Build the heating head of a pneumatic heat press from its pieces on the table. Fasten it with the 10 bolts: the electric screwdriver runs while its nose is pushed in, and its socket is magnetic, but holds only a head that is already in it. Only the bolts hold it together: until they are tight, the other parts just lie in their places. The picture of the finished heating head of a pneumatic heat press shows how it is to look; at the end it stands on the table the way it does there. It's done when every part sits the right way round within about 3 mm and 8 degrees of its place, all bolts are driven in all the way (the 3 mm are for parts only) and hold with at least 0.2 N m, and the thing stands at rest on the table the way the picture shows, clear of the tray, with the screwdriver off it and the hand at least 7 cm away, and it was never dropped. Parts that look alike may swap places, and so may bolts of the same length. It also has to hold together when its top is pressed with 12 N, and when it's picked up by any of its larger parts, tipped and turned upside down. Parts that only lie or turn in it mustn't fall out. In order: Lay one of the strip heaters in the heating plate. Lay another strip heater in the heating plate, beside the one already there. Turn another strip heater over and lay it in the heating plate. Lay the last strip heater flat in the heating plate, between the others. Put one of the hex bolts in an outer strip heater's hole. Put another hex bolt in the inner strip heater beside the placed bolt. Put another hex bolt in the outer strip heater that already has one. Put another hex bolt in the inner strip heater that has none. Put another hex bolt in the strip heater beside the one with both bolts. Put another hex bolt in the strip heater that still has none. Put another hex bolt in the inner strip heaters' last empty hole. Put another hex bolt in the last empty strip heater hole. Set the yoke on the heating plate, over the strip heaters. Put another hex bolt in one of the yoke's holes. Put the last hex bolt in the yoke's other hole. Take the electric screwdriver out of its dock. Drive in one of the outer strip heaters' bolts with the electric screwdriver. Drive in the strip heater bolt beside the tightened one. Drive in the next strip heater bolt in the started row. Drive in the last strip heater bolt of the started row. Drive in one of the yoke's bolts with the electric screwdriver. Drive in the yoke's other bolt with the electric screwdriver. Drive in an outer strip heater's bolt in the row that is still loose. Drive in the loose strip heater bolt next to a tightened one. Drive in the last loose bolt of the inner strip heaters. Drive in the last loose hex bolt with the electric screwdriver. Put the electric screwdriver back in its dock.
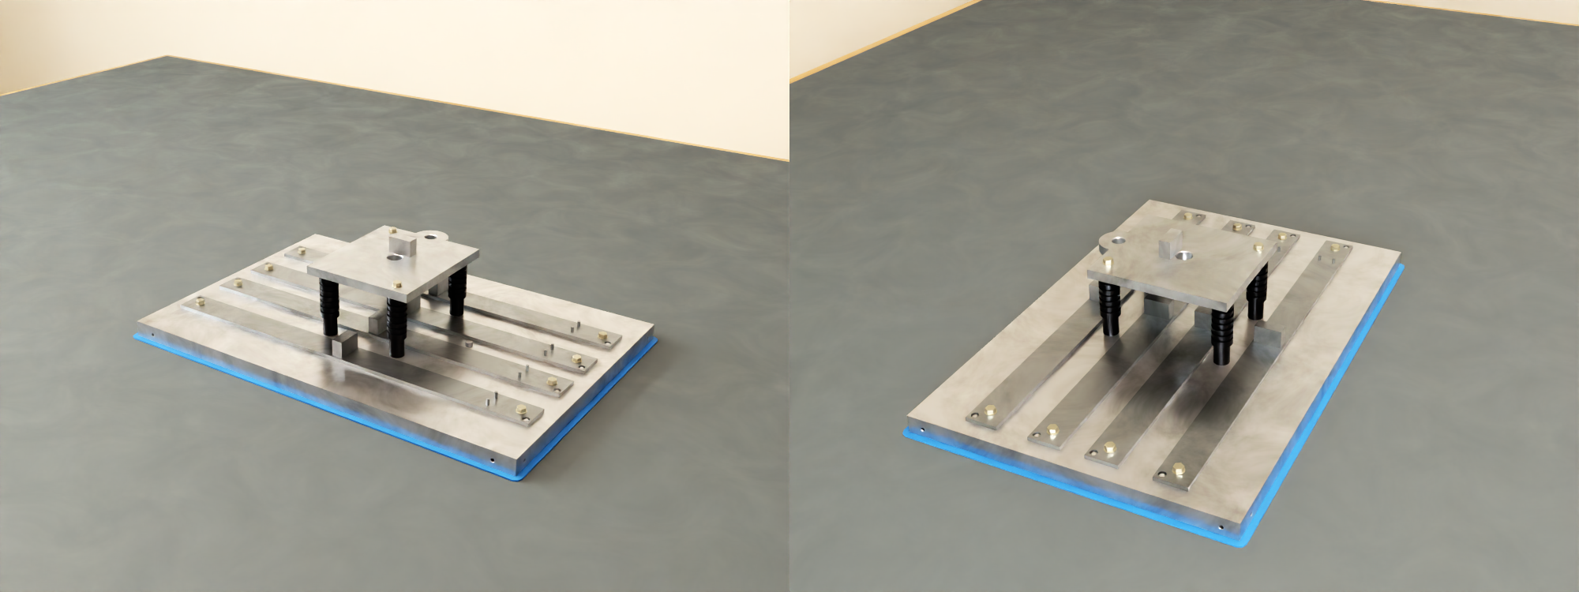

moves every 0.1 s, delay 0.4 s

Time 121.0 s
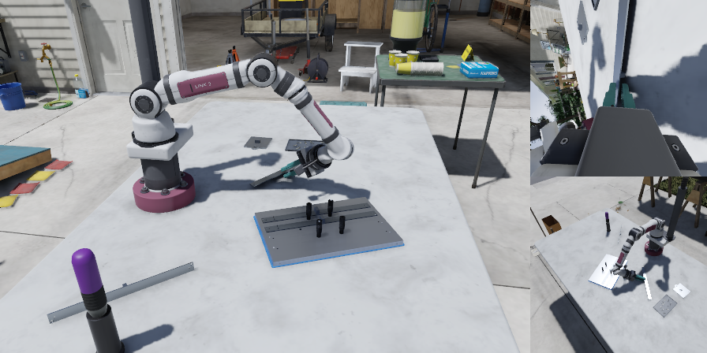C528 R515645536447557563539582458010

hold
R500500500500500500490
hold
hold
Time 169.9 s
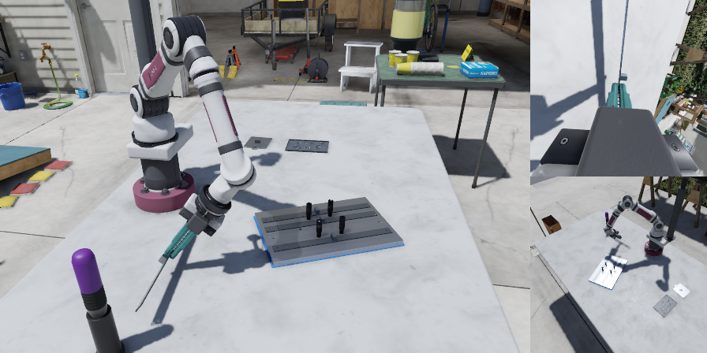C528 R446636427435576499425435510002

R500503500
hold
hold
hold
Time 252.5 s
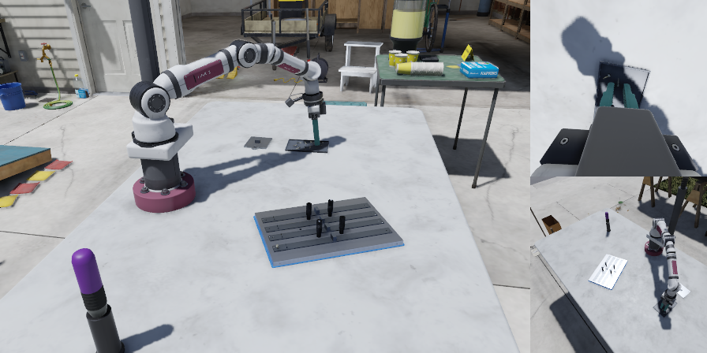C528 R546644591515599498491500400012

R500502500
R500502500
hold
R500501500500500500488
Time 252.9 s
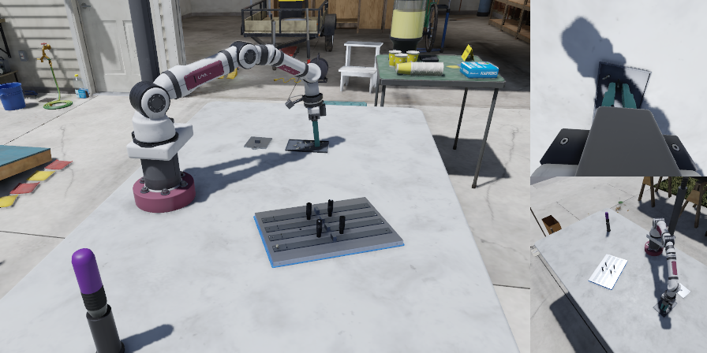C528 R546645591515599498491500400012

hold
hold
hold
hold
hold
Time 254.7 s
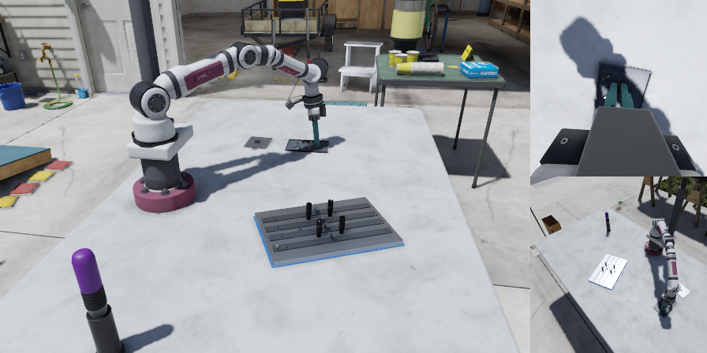C528 R546645591515599498491500400006

R510488453490491496500
R510489446488489496500
R509490442486489496500
R508490440484489498500
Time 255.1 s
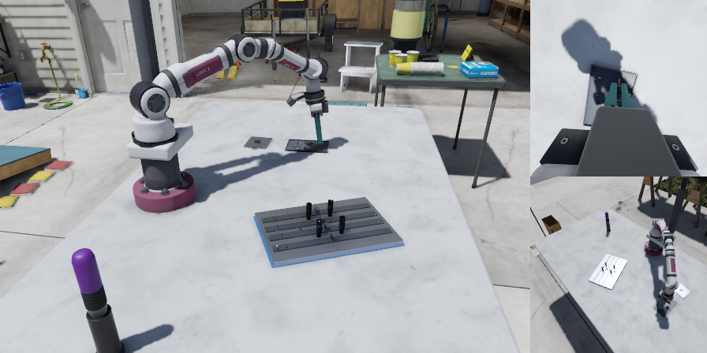C528 R548640584518598495496496400006

R505490440483489499500
R502491440482489501500
R499491440482489502500
R497490441482489504500
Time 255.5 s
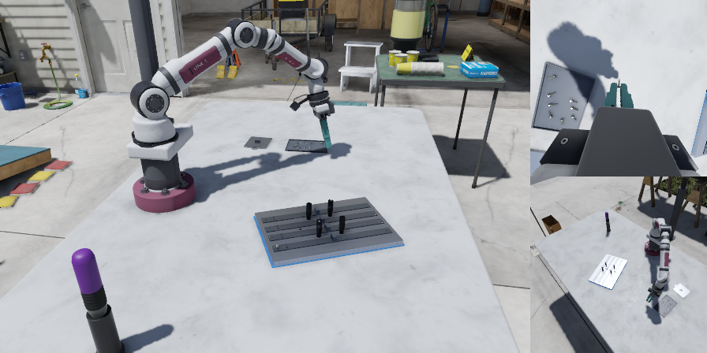C528 R553635562526595483511480403006

R494490441481490505500
R491490441480490507500
R488490441480491509500
R485491443480492511500
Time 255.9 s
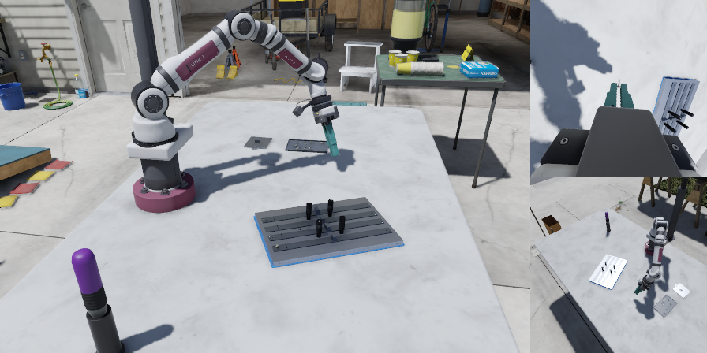C528 R554632541529590468525461411006

R482491443480492513500
R478492444481492515500
R475493445481493517500
R471495445481495520500
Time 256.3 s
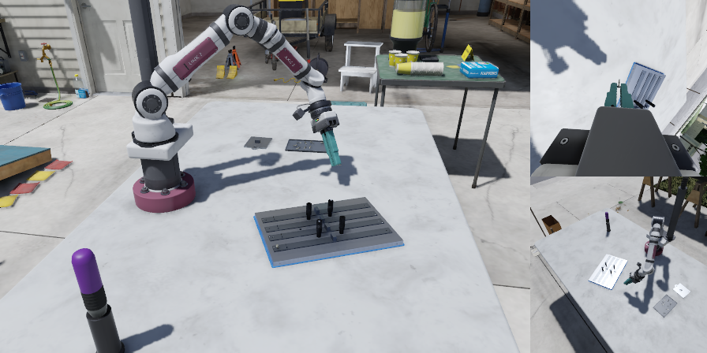C528 R550628514526581447544441432006

R467496447482496522500
R464498449483496524500
R462499452484497526500
R459501454485499528500
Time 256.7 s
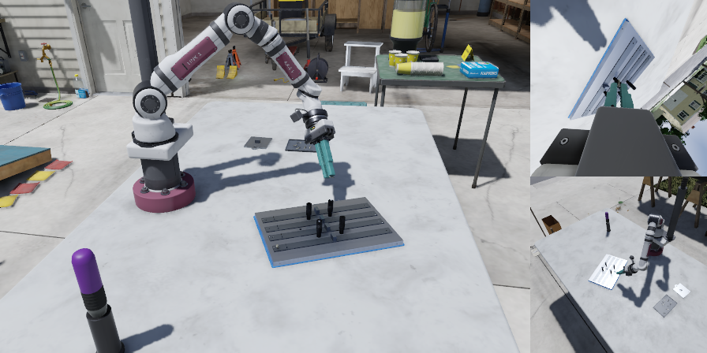C528 R542625492517569430564438454006

R458504458487500529500
R458509463489501530500
R461515469491502528500
R467520477494503523500
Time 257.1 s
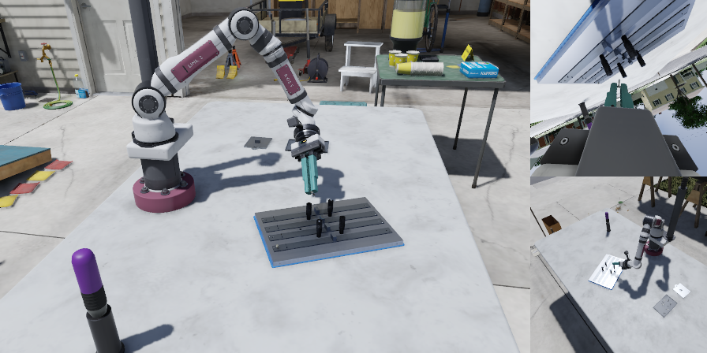C528 R529626474502557418582452469006

R475521485496503517500
R485519492498502510500
R493515497499500505500
R498510499
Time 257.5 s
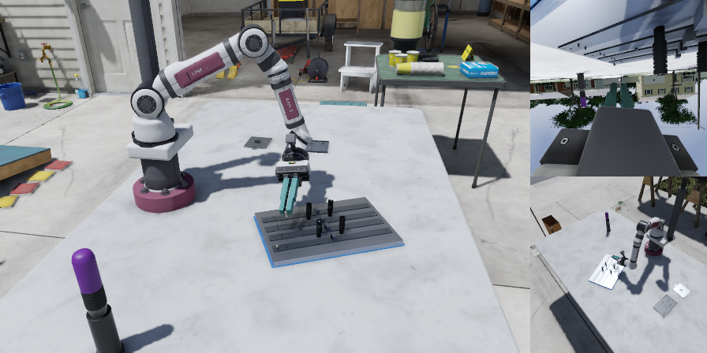C528 R510632456479537410596489473006

R499505500
hold
R500501500
hold
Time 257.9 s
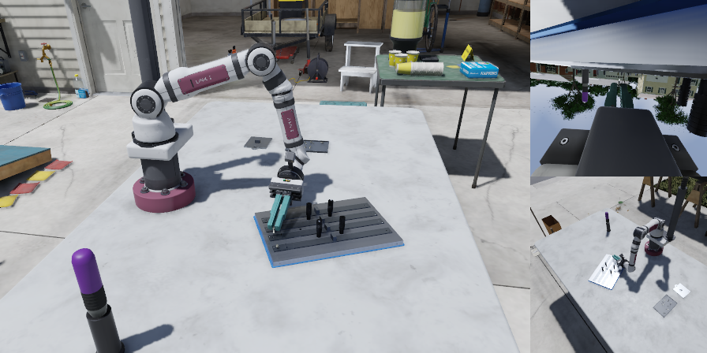C528 R504640453473531409596501472006

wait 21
R500501499
R500503499
hold
R499502500
R499502500
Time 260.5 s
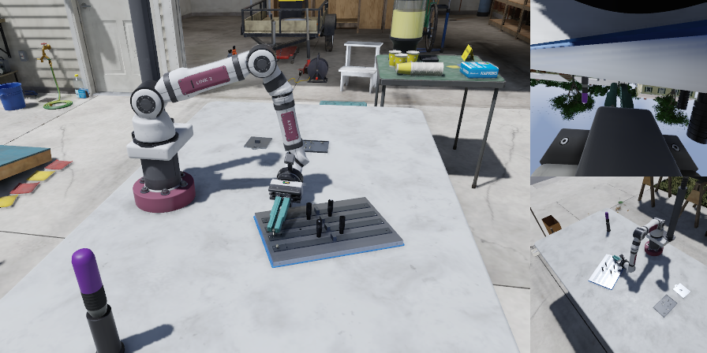C528 R504640453473531409596501472006

R500502500
R500502500
hold
hold
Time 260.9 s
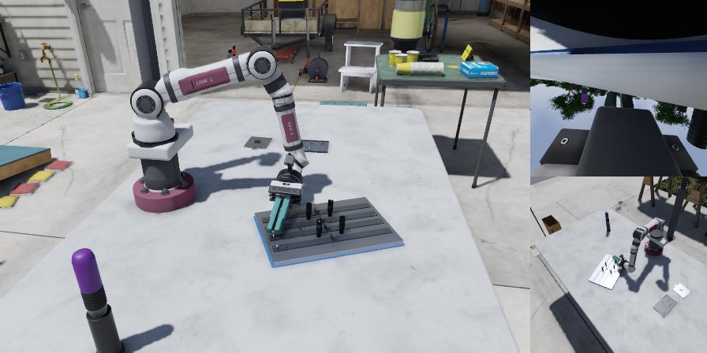C528 R504641452473531409596501472006

R500500501
R500500500
hold
hold
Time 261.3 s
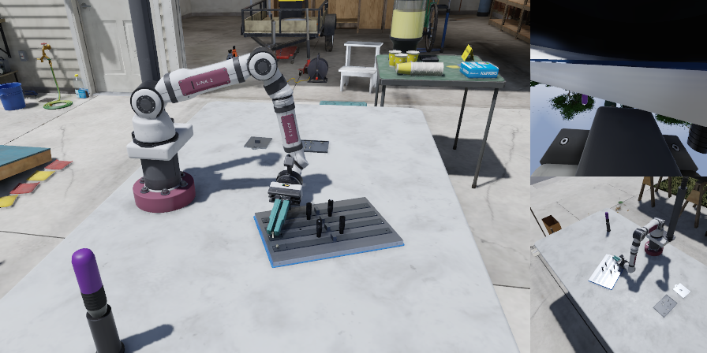C528 R504642453473531409596501472006

hold
R500501500
R501501500
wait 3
R500501499
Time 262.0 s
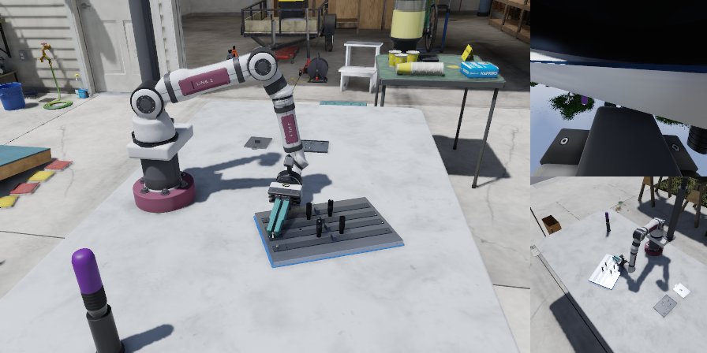C528 R504642452473531409596501472006

hold
hold
R500501500
hold
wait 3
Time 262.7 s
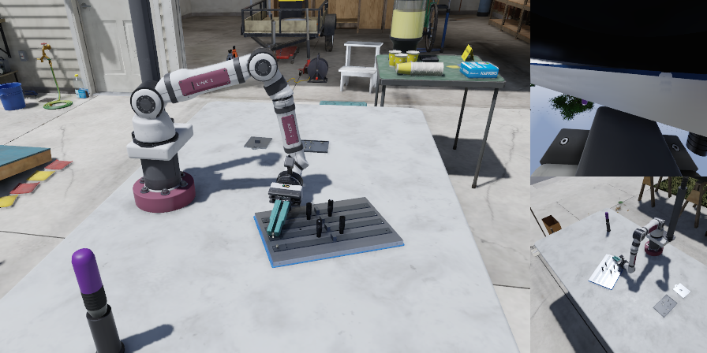C528 R504643452473531409596501472006

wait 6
R499501501
hold
R500502500
R500502500500501501514
R500501500500500501508
R500500500500500500500
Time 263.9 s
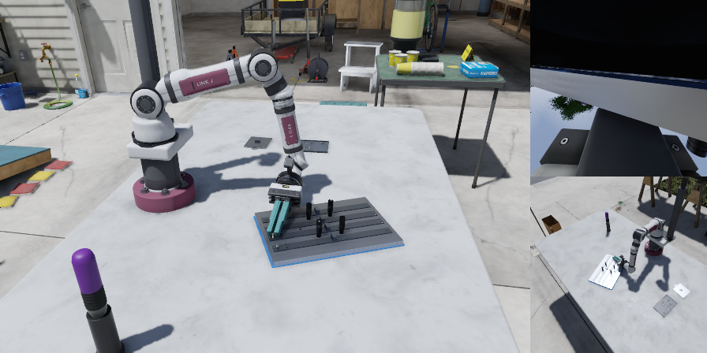C528 R504643453473531409596500472006

R500500500
hold
hold
hold
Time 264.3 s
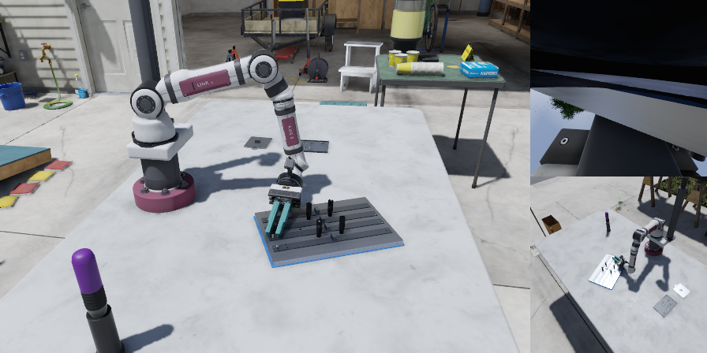C528 R504644453473531409596501472014

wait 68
R500499500
R500495501
R500491503500500498500
R500487507500500493500
R501484513500501487500
R503484520501502480500
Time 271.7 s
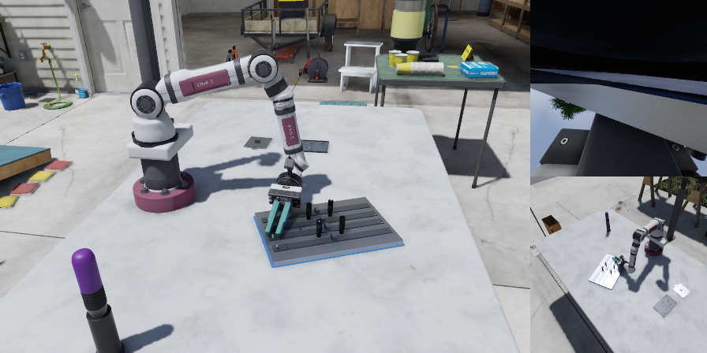C528 R504643453472531409596501471014

R506487524502503474500
R510491526502505470500
R514494527503507468500
R517495527505508467500
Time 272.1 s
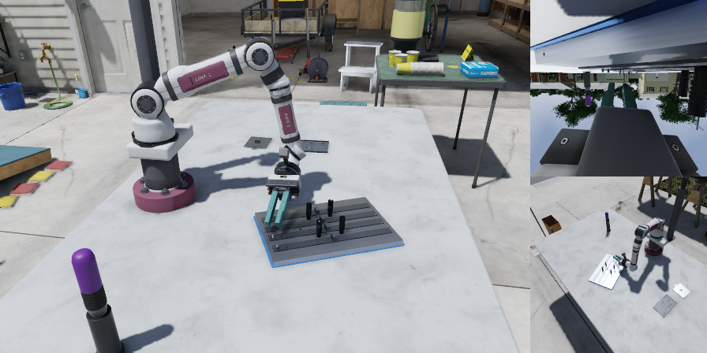C528 R504637457477535409595488471014

R519496527506509467500
R521498528507510468500
R523499528508511468500
R523501529509512469500
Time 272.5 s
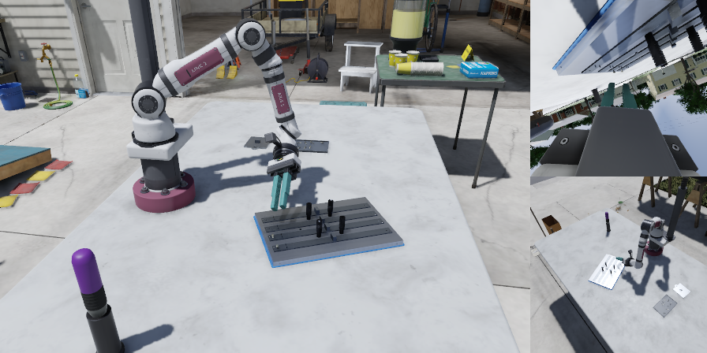C528 R509632468489547412579451464014

R522502530511514470500
R522501532512515471500
R522501534513516472500
R522502536514517474500
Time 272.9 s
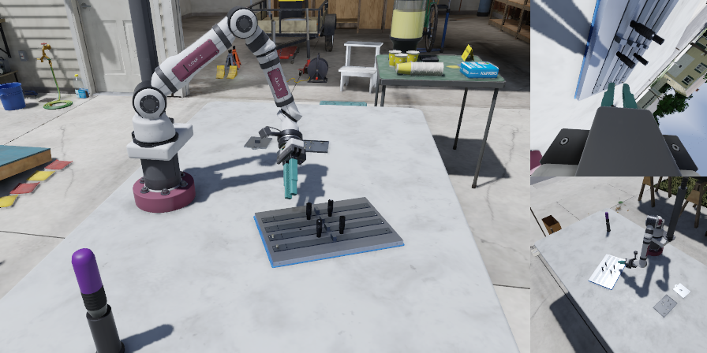C528 R518630479501558419543426448014

R523503538514519475500
R523503540515520476500
R522503542516521478500
R520503543516522480500
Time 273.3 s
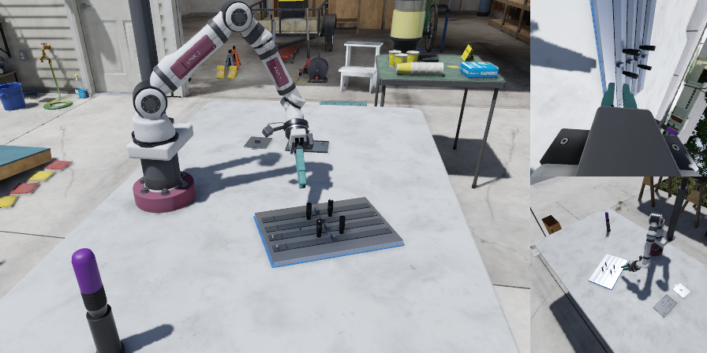C528 R526630492510569428498428431014

R518504545517524481500
R517504548517525482500
R516504550517526485500
R513503551517527487500
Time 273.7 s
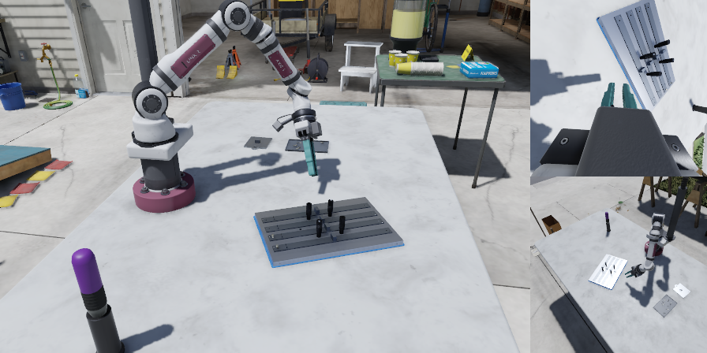C528 R534630508515579440456451425014

R511503552516528489500
R509504554516529491500
R507505556515529492500
R504504557514530494500
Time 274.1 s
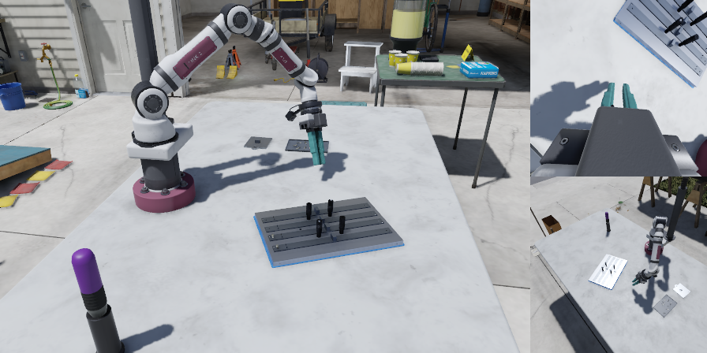C528 R539632528515587454422481440014

R501504557513530496500
R499505557512530498500
R497505555510529500500
R496505552509527501500
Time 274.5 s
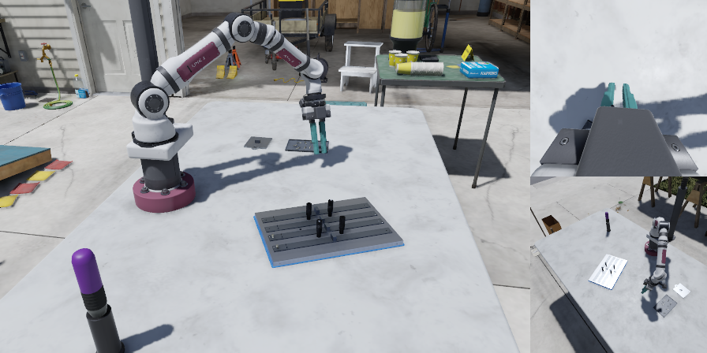C528 R540633547510593466404500471014

R495505545507523501500
R495507535505518501500
R496509524503513501500
R498512515502508501500
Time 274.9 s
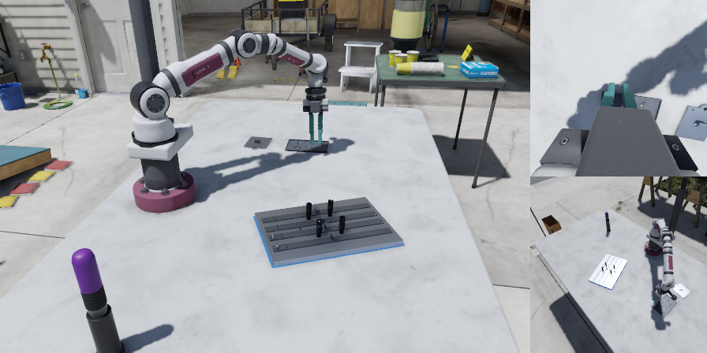C528 R538635574499598479402504519014

R499512508
R500509503501501500500
R501505501
hold
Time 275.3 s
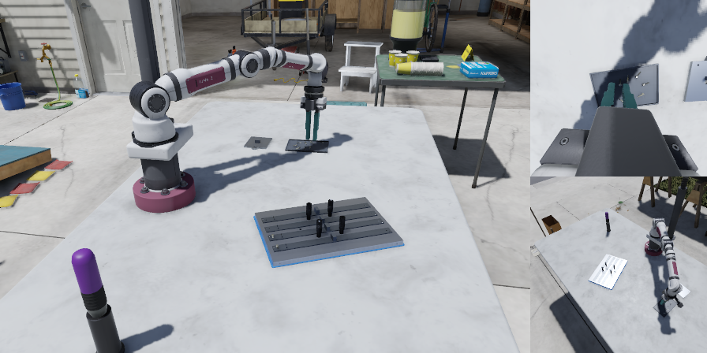C528 R536638587494599485409500542014

hold
R500500500
hold
hold
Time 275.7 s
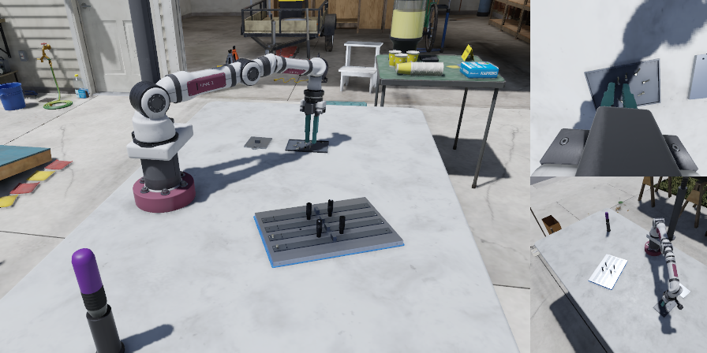C528 R535641589493599486410500544014

hold
hold
hold
hold
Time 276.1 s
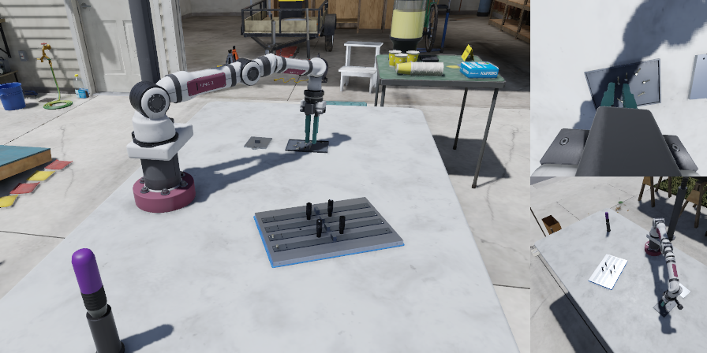C528 R535641589493599486410500544014

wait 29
R500500500500500500503
R500503500
R500506500500500500494
R500507501
R500506501
R500505500
R500503500
R500502500
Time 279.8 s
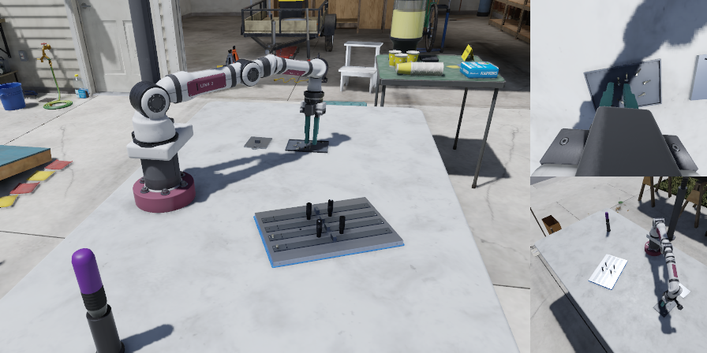C528 R535642589493599486410500544017

R500502500
R500502500
R500502500
hold
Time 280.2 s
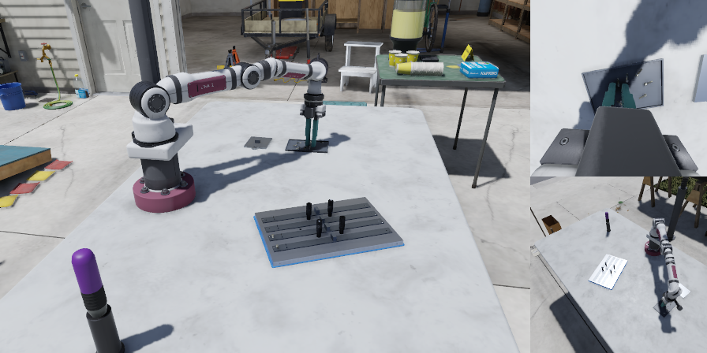C528 R535645589493599486410500544011

R500501500500500500489
hold
hold
hold
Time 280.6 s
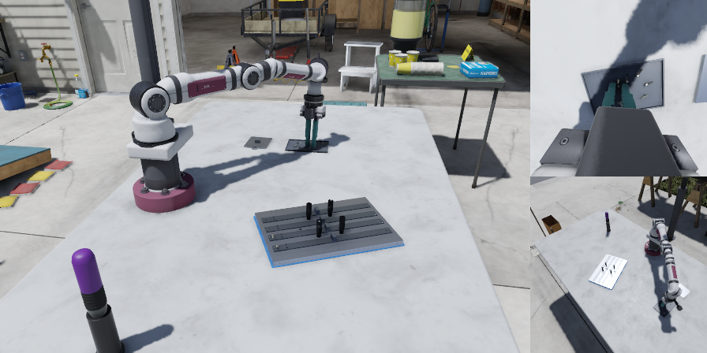C528 R535645589493599486410500544011

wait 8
R500498500
R501494499500499500500
R504489495500495499500
R508486490499490498500
R515484482498483497500
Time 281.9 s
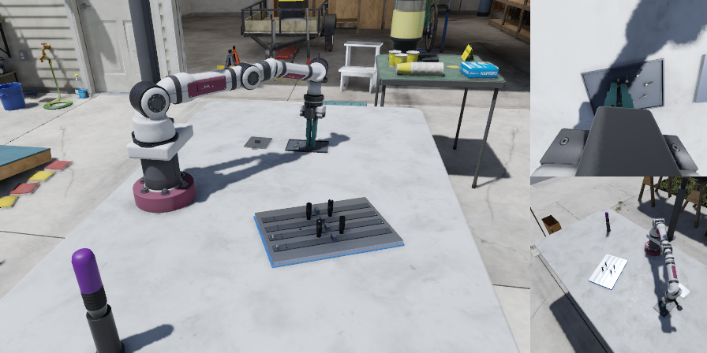C528 R535645589493599486410500544006

R520485475496476497500
R524488470495471497500
R525491467493468496500
R524493465491467497500
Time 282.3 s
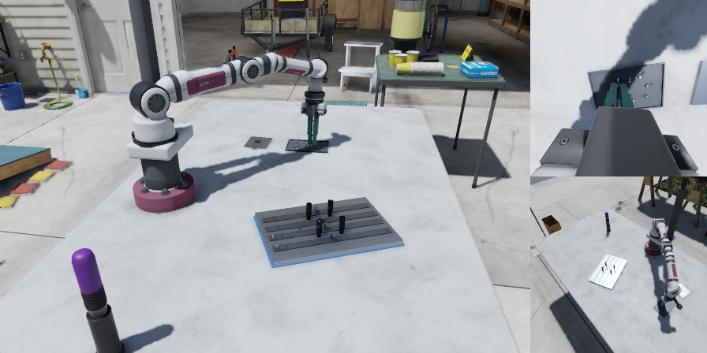C528 R537642587496599486407501537006

R523493463489467498500
R522494461488468499500
R520495460486468500500
R519496460484469501500
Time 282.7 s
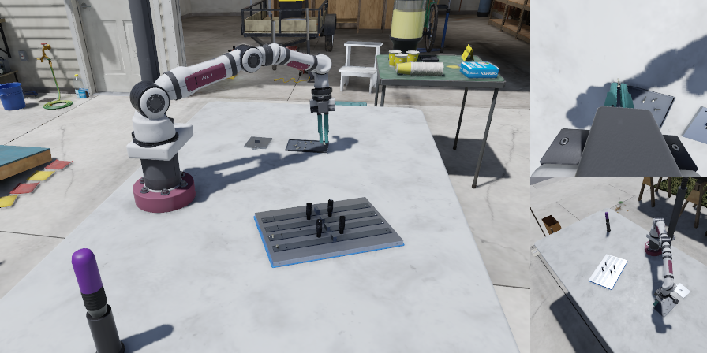C528 R548637574507598480400507498006

R519496460483470503500
R518497458482471505500
R516496458482471506500
R514496457481472507500
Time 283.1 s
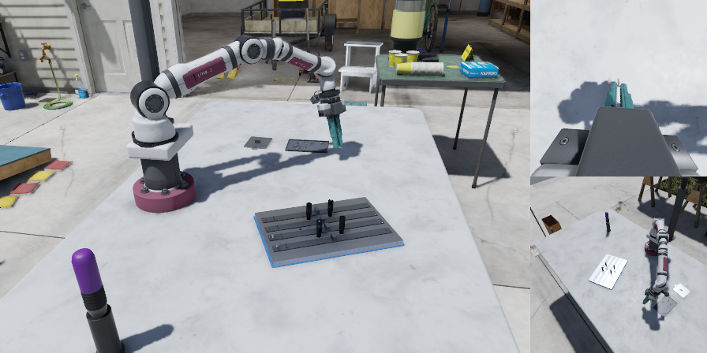C528 R557634560519594472410505457006

R512497457479473508500
R510498457479475510500
R509497458478475512500
R508496458478476513500
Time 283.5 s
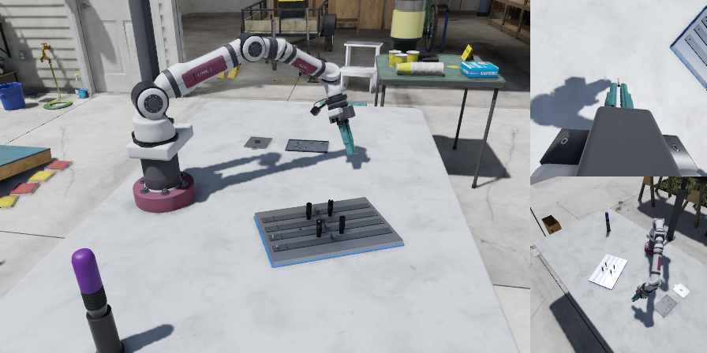C528 R567632541530587460442484420006

R506497457477478514500
R505498457477480516500
R504499457477480517500
R503499458477481518500
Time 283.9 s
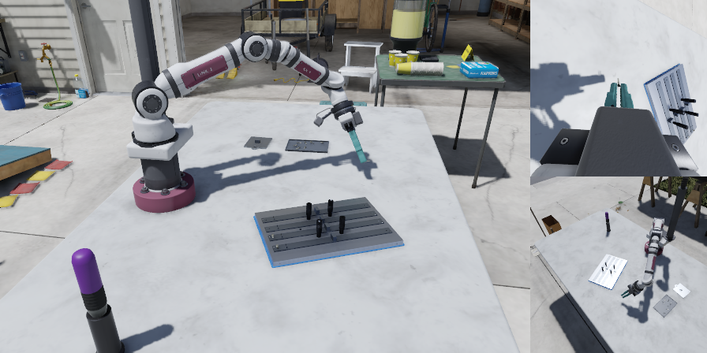C528 R572630526536579450474457413006

R502499458477483520500
R501499457477484521500
R500499458478485522500
R497500458478487523500
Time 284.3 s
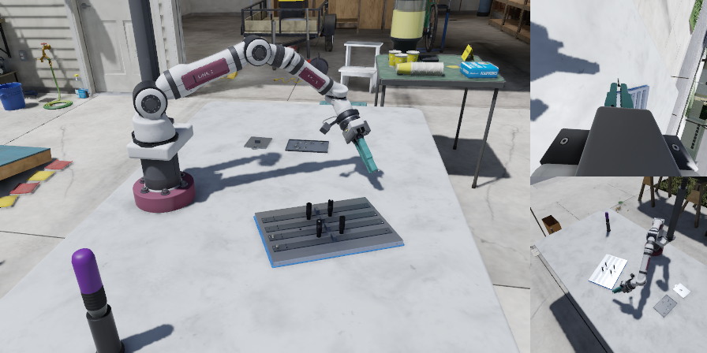C528 R576629508538568437518428433006

R497500458478488524500
R496500458479489525500
R494500459479490526500
R493502460480492527500
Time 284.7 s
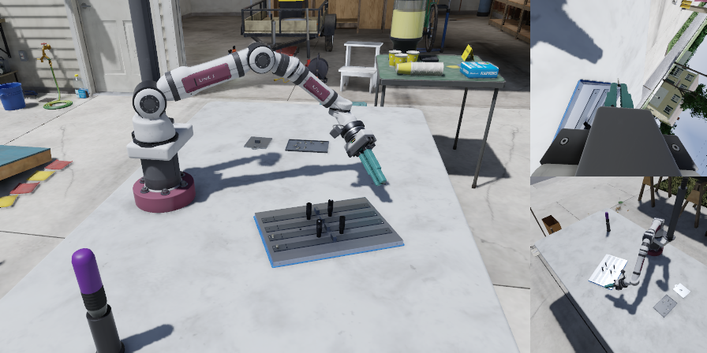C528 R577630491536557426554423466006

R492504462481493527500
R492507468484495524500
R493509475487496519500
R496511484491498513500
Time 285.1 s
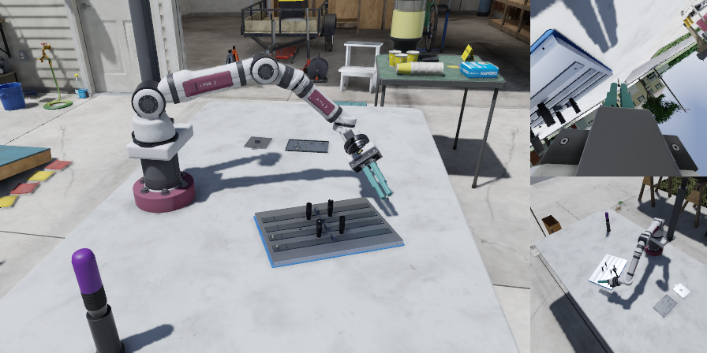C528 R575631474530545416582443499006

R498511491495499507500
R499509496498499503500
R500506498
R501504500
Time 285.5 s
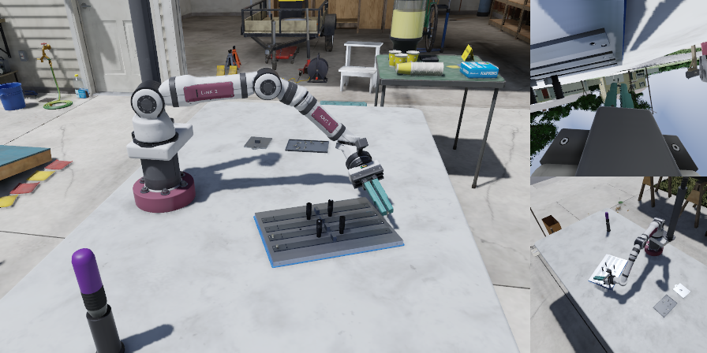C528 R572635460524534409596476516006

hold
hold
hold
hold
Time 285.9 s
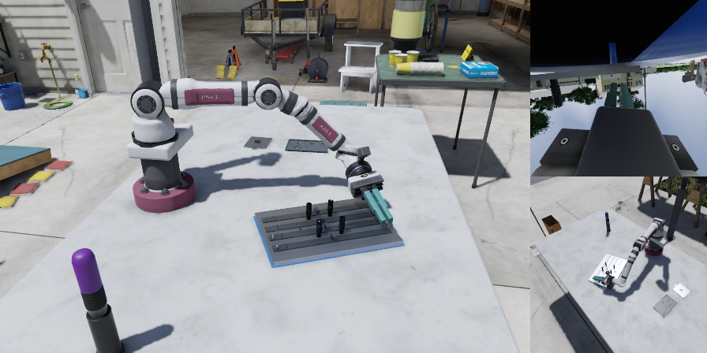C528 R571639458523531408597483518006

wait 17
R500501500
R500502499
R500503499
R499504499
R499503500
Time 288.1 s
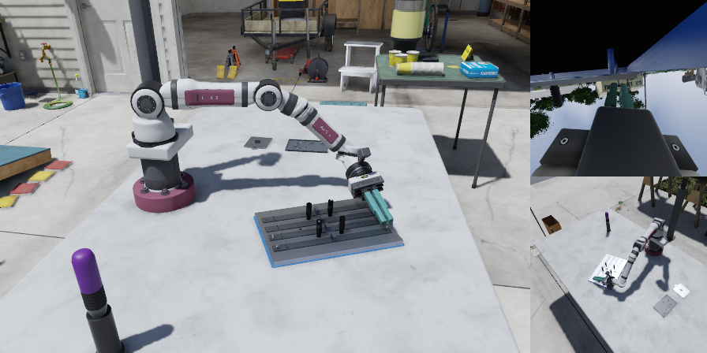C528 R572640458523531408597483518006

R500502500
R500502500
hold
hold
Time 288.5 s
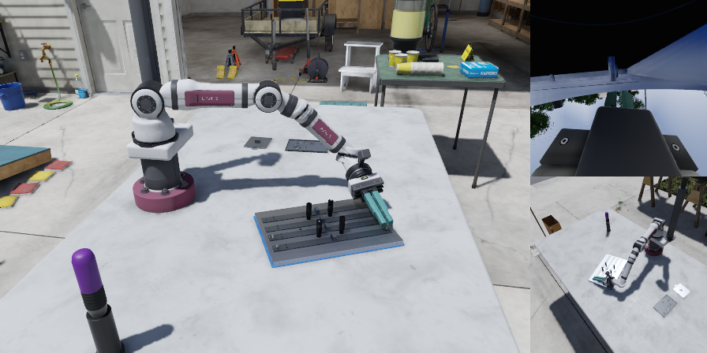C528 R571641458523531408597483518006

R500501501
hold
R499501500
R499501499
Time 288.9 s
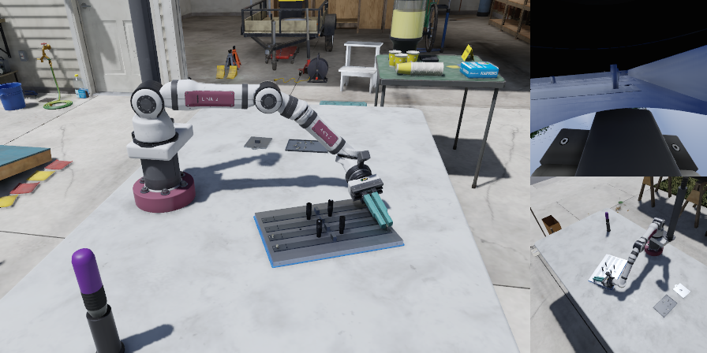C528 R571641458523531408597483518006

hold
R500502499500501501500
hold
hold
